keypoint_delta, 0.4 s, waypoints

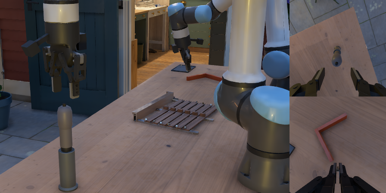R 211 430 1907, 25 96 12, 17 7 -98, 6. L -180 257 904, 0 100 0, -71 0 70, 63. Camera 513, 0 29 96, 100 -1 0

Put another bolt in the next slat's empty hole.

R526496409433510475443507491 L500500500
